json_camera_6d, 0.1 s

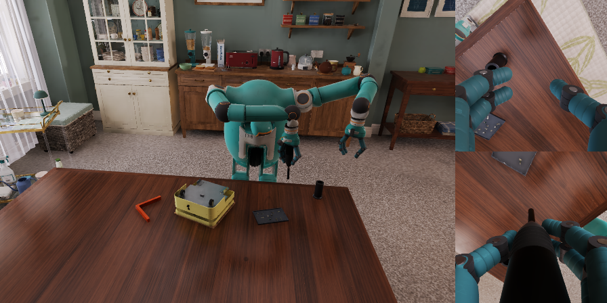R 288 43 1407, 4 89 45, -67 -31 67, 23, tips 0 -21 145, 12 19 146, -12 19 146. L 581 8 1418, -1 89 45, 71 32 -63, 39, tips 0 29 145, 12 -28 147, -12 -28 146. Base. Camera 922, 1 -89 -46
{"right": {"position": [0.288, 0.043, 1.407], "rotation": [-0.739, 0.331, -0.587, -0.673, -0.314, 0.670], "gripper": 0.023, "thumb": [0.000, -0.021, 0.145], "index": [0.012, 0.019, 0.146], "middle": [-0.012, 0.019, 0.146]}, "left": {"position": [0.581, 0.008, 1.418], "rotation": [0.708, -0.309, 0.635, 0.706, 0.323, -0.630], "gripper": 0.039, "thumb": [0.000, 0.029, 0.145], "index": [0.012, -0.028, 0.147], "middle": [-0.012, -0.028, 0.146]}, "base": [0.000, 0.000, 0.000]}

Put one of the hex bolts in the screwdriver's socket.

{"right": {"position": [0.289, 0.042, 1.406], "rotation": [-0.739, 0.332, -0.586, -0.673, -0.314, 0.670], "gripper": 0.008, "thumb": [0.000, 0.011, 0.129], "index": [0.012, -0.005, 0.135], "middle": [-0.012, -0.006, 0.135]}, "left": {"position": [0.581, 0.008, 1.418], "rotation": [0.708, -0.310, 0.635, 0.706, 0.324, -0.630], "gripper": 0.039, "thumb": [0.000, 0.029, 0.145], "index": [0.012, -0.028, 0.147], "middle": [-0.012, -0.028, 0.146]}, "base": [0.020, -0.033, 0.001]}
